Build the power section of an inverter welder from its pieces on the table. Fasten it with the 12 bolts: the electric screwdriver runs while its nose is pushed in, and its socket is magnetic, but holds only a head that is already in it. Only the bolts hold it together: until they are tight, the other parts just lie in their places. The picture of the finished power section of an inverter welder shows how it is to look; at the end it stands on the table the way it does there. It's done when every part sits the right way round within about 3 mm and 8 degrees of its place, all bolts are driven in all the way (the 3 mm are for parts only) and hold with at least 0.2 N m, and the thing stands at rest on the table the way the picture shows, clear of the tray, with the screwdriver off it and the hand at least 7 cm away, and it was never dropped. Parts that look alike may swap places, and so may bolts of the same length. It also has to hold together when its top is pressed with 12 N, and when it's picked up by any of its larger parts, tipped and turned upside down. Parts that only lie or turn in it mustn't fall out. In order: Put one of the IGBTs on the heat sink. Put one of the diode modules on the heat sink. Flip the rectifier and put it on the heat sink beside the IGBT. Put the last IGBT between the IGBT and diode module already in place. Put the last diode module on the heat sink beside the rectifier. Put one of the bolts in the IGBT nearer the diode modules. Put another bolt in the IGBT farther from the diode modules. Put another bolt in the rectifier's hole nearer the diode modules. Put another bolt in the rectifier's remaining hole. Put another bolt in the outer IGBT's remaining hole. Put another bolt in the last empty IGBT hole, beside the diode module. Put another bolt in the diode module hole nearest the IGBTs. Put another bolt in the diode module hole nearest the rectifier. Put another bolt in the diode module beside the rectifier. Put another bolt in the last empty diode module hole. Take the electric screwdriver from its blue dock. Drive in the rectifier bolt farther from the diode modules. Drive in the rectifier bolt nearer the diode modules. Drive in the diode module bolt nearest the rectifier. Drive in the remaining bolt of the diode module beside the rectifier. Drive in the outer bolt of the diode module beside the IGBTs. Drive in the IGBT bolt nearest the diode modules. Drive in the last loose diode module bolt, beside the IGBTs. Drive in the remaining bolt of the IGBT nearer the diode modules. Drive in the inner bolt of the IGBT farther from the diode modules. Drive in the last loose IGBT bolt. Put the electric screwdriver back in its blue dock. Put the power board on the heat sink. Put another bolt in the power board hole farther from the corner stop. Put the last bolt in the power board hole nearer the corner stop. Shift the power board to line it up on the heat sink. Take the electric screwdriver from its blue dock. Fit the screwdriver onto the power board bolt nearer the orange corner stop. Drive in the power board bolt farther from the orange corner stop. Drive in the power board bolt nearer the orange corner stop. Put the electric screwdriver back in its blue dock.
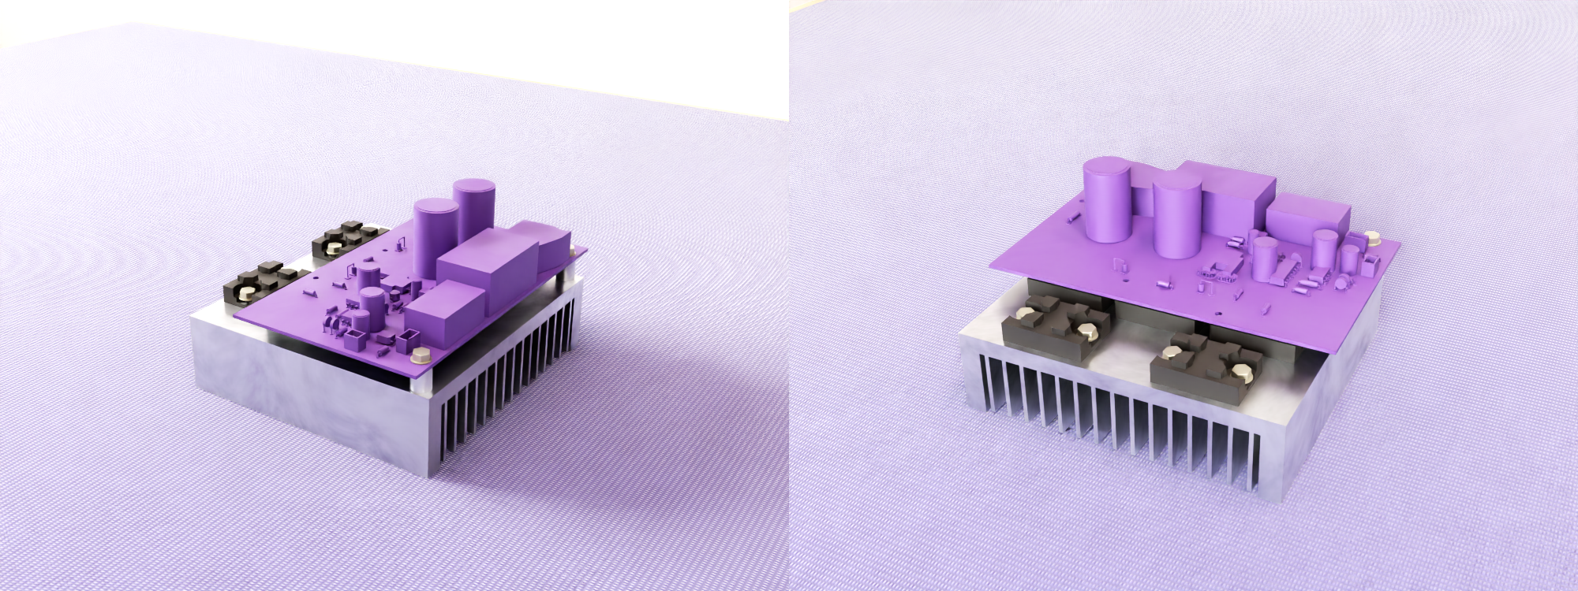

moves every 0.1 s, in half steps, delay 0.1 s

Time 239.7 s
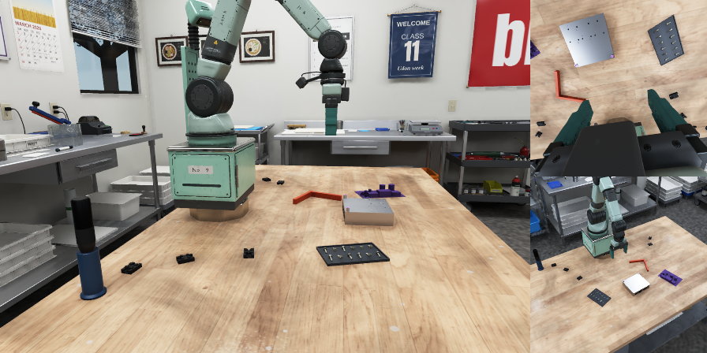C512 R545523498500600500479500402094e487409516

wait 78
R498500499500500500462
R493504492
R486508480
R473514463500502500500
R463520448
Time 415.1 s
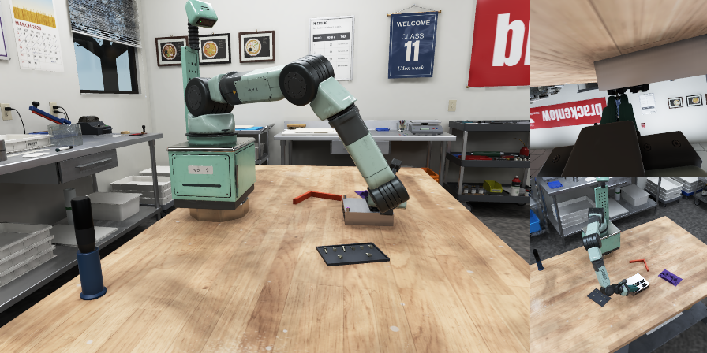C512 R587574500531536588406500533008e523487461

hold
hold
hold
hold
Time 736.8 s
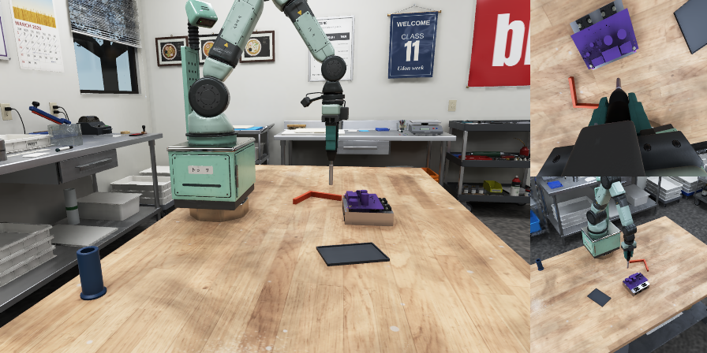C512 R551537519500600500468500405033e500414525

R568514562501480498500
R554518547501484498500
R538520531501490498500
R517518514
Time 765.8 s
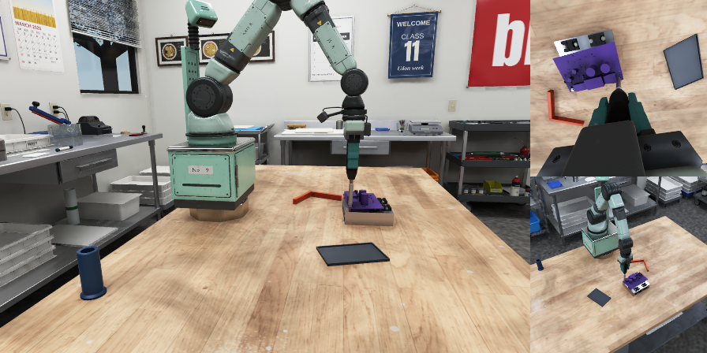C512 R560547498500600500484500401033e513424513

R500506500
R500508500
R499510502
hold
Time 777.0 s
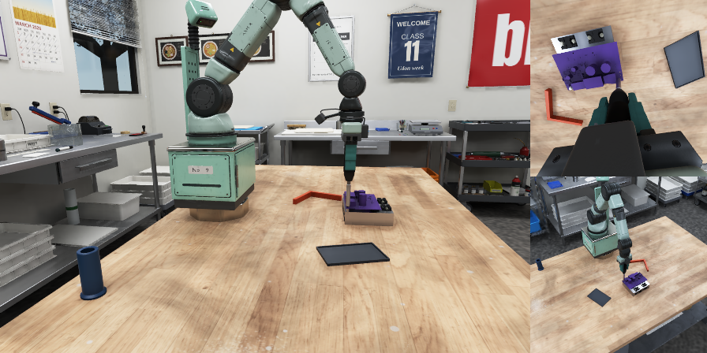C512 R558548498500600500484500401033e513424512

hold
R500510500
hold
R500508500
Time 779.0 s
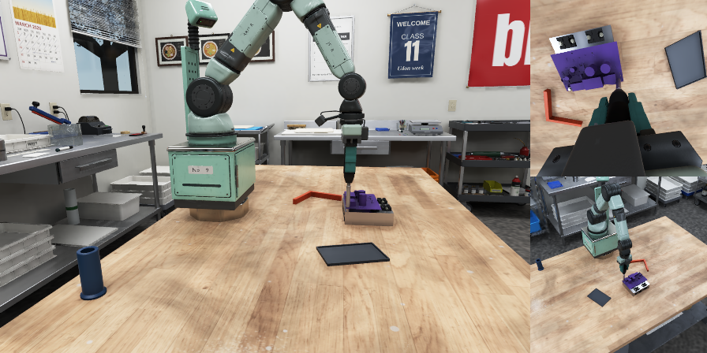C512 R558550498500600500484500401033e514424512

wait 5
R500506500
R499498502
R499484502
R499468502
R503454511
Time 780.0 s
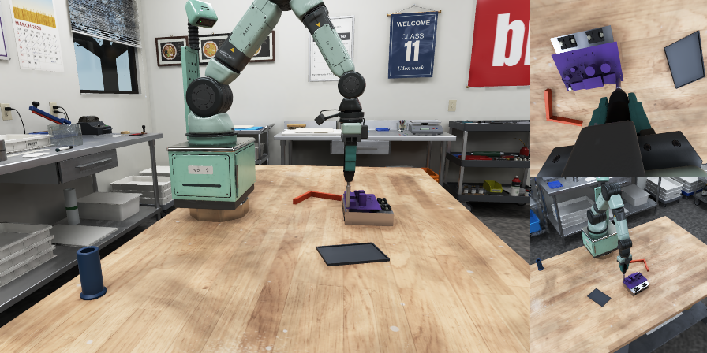C512 R558548498500600500484500401033e513423512

R508446523
R511456545
R514466564
R516480583
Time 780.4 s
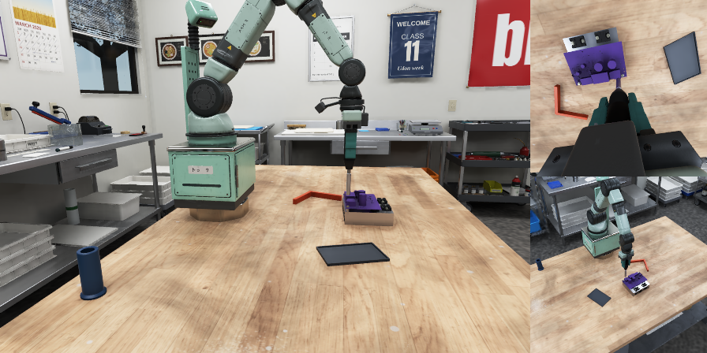C512 R559539503500600500484500401033e507419516

R518492596
R520502602
R519510594
R518518580
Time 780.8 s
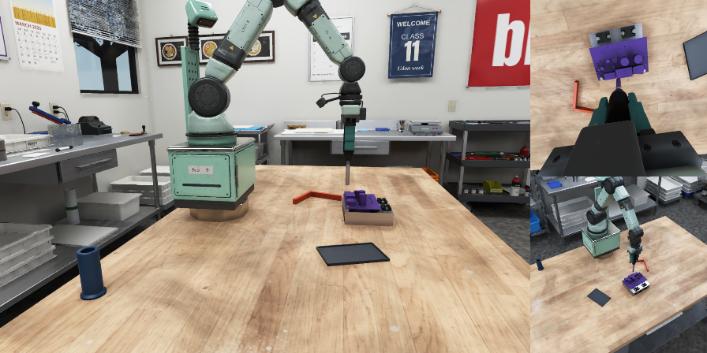C512 R563537521500600500484500401033e507419525

R514522556
R508522537
R502518520
R500510507
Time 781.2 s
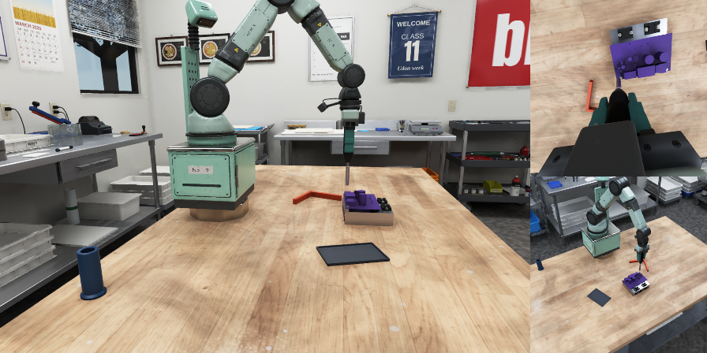C512 R565542534500600500484500401033e511422531

R500504500
hold
hold
hold
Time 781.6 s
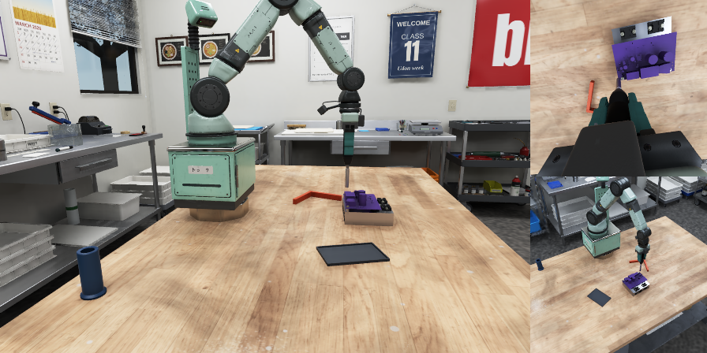C512 R566543535500600500484500401033e512423531

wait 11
R498500499
R496502495
R493506492
R491510488
R493512489
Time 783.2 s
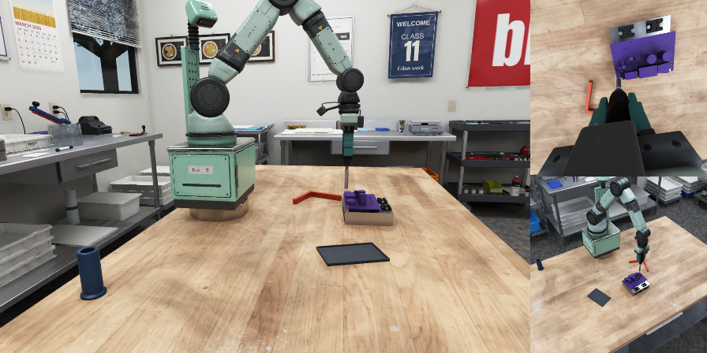C512 R565544533500600500484500401033e512423531

R495510493
R499508497
R501506498
R500506500
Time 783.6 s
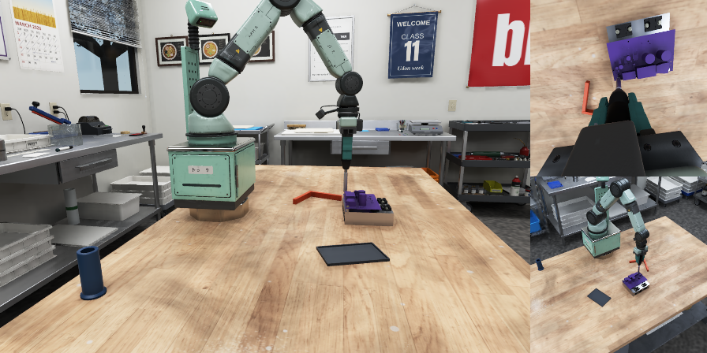C512 R564547532500600500484500401033e514424530

R500504500
R499506502
R499510502
R499512502
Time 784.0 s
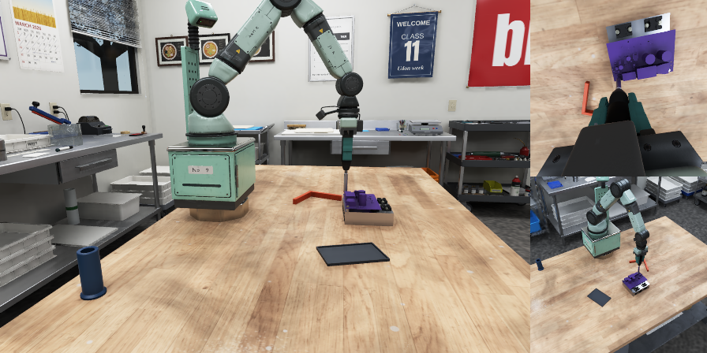C512 R564547532500600500484500401033e514424530

R498512499
R498512499
hold
hold
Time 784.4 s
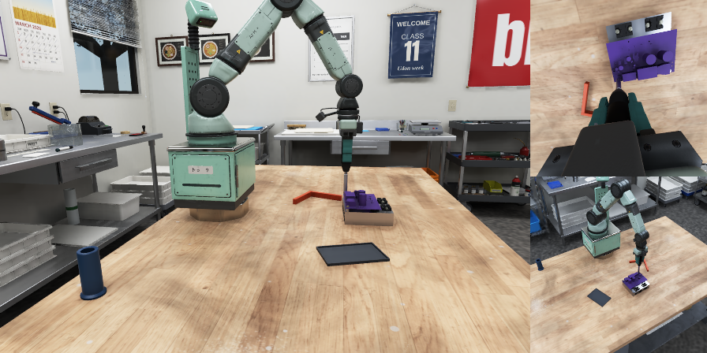C512 R564549532500600500484500401033e515425530

hold
hold
hold
hold
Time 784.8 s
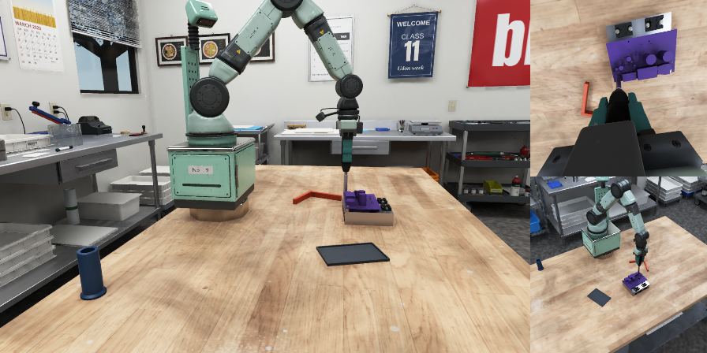C512 R564549532500600500484500401033e515425530

hold
R500508500
R500510500
R500510500
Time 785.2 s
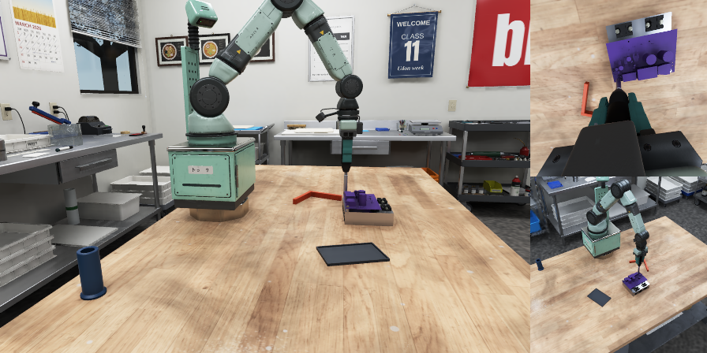C512 R564549532500600500484500401033e515425530

hold
R497510501
hold
hold
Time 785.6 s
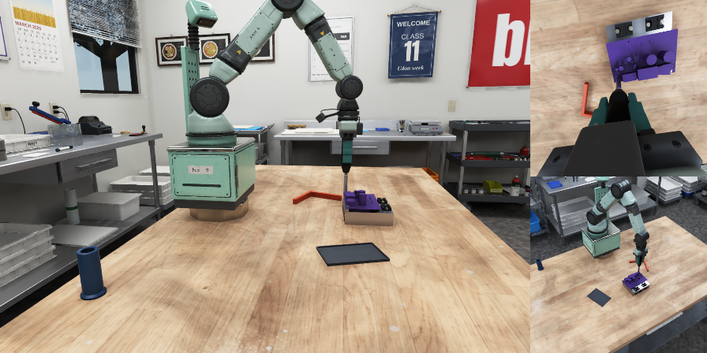C512 R564550532500600500484500401033e515425530

R500510500
R500510500500500500500
hold
R498512499
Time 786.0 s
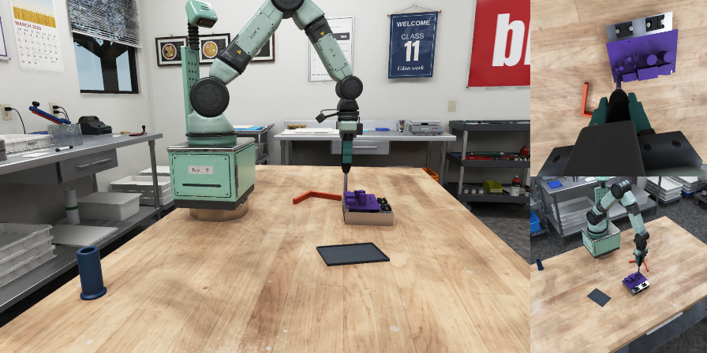C512 R564550532500600500485500401033e516425531

hold
hold
R500510500
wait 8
R498506499
R497500501
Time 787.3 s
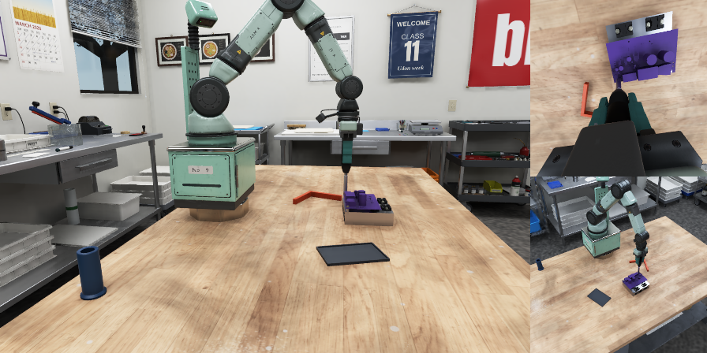C512 R564550532500600500484500401033e516425530

R497486501
R500472500
R498460496
R495450493500502500500
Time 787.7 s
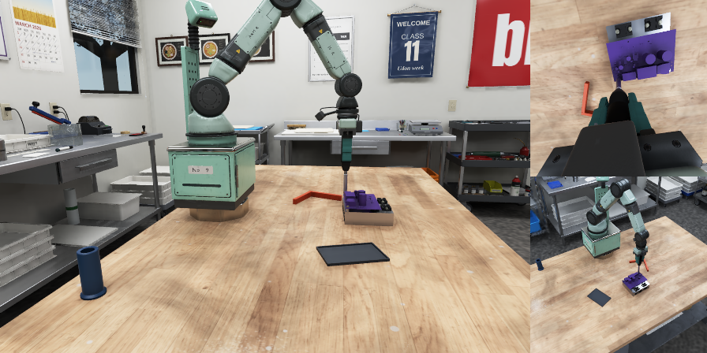C512 R563547532500600500484500401033e514424530

R483450481500506500500
R471458467500510500500
R454470448500516500500
R439478434500520500500
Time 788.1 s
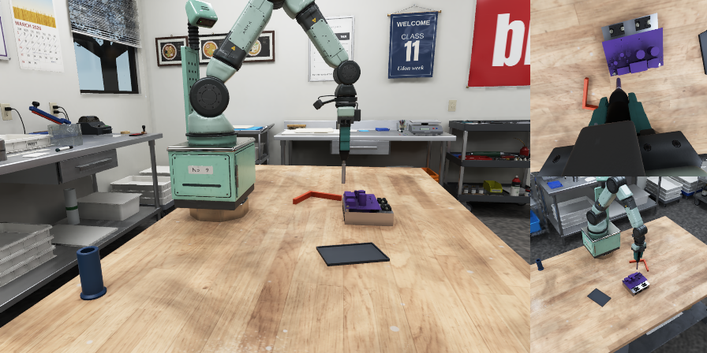C512 R560538528500600500480500402033e506418528

R429482422500524500500
R427484419500526500500
R435488412499526502500
R445490403499524502500
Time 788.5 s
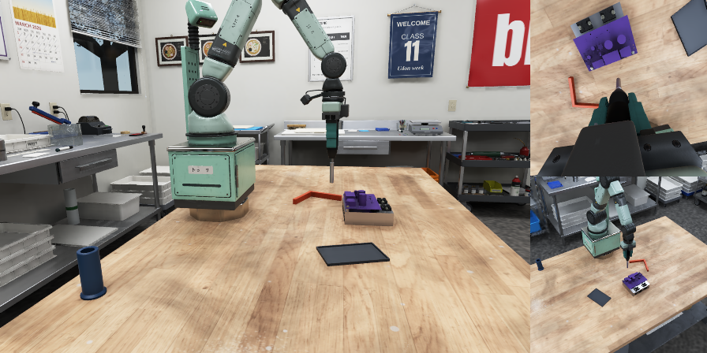C512 R547534514501600500465500406033e496412523

R453494397499524502500
R457496394500524500500
R456494401500522500500
R449490404500520500500
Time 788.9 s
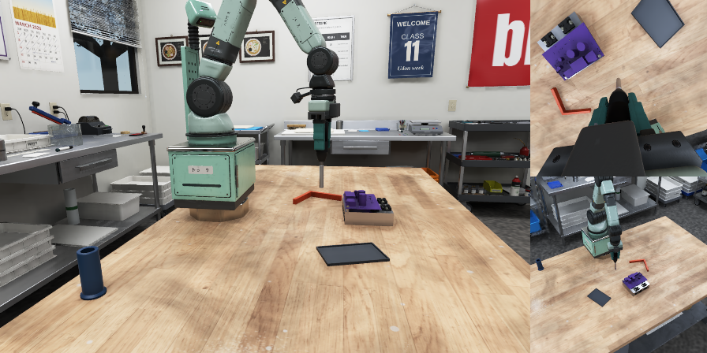C512 R537533493500600500449500414033e491411516

R441492406500520500500
R435496409499520502500
R427496414499518502500
R421496417500518500500
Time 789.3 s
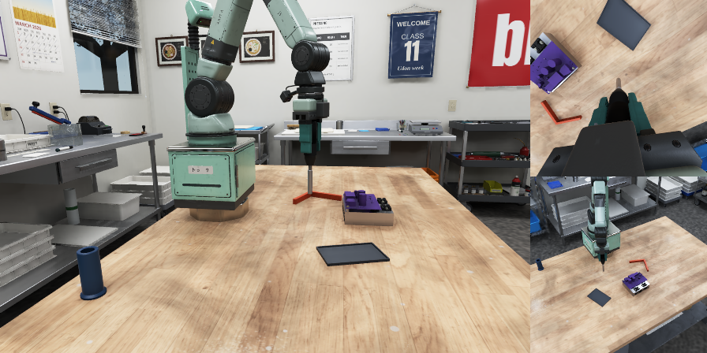C512 R526532474500600500437500422033e487410509

R420496423498518499500
R419496425497518501500
R416496426499518502500
R413494431500518500500
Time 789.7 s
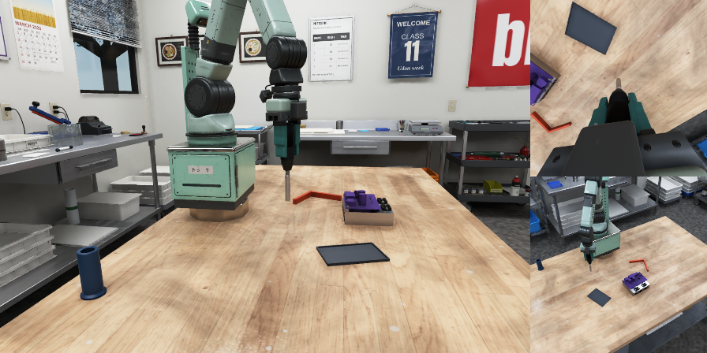C512 R509531458500600500428500431033e483410503

R408496442500518500500
R401496452500520500500
R397498462499520502500
R394496467499520502500
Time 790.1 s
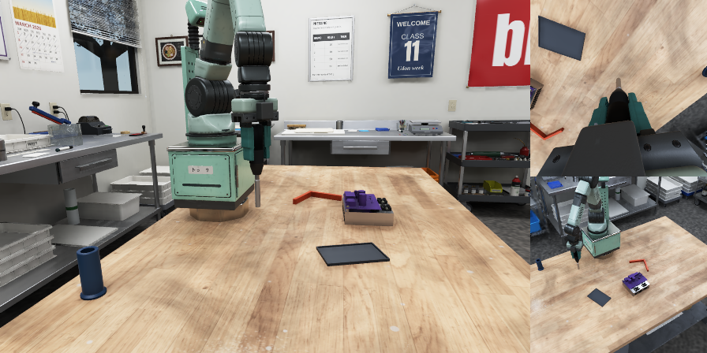C512 R491531445500600500420500441033e478410497

R392496470500520500500
R389496468500522500500
R390498466500522500500
R390500466499524502500
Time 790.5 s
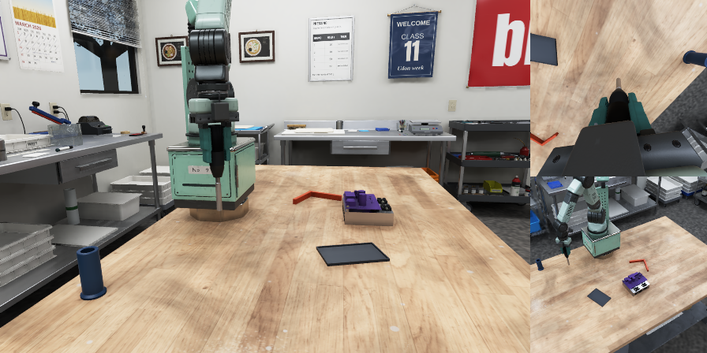C512 R469530438500600500412500453033e472410493

R390500466499526502500
R395498465500526500500
R399498458500526500500
R402498450500526500500
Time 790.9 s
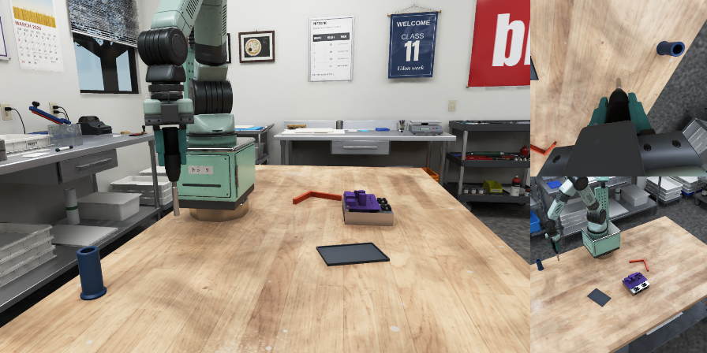C512 R446531431500600500405500469033e466413485

R405500440499526502500
R410502436499524502500
R415504435499522502500
R420504438500522500500
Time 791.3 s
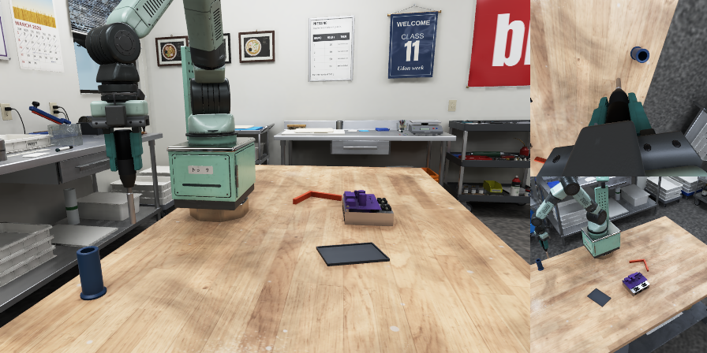C512 R427531420500600500401500487033e461420473

R430512446500518500500
R449522461500514500500
R470534476
R486542488499504502500
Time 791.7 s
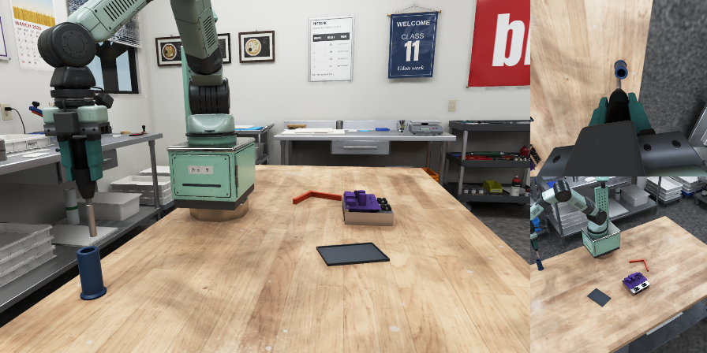C512 R414533410500600500400500499033e454428461

R498546496
R500548500
R501548503
R501550503
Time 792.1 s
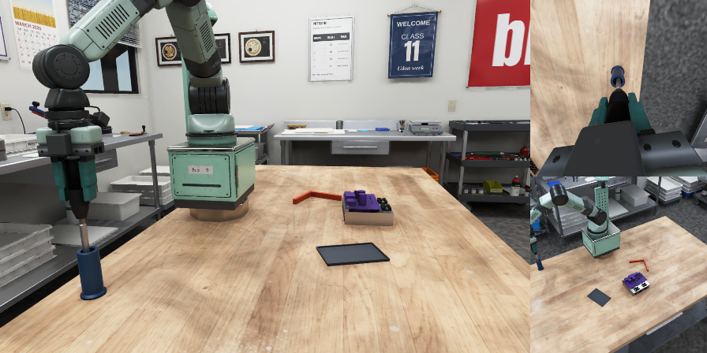C512 R411543407499600500400499502033e452433456

R501548503
R499544502
R500536500
R500530500
